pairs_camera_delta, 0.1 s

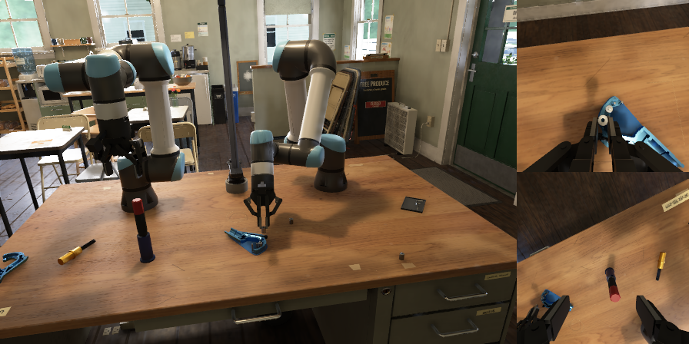R -359 0 941, 5 93 36, -96 -6 29, 85. L 17 159 1151, 2 99 -12, -100 3 4, 13. Camera 659, -4 -93 -37

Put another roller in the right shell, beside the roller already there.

R: position x=+0 y=+0 z=+0 rotation rx=+0.0 ry=+0.0 rz=-0.1 | L: position x=-9 y=+12 z=+3 rotation rx=-1.6 ry=+0.5 rz=+0.3 grip=-13
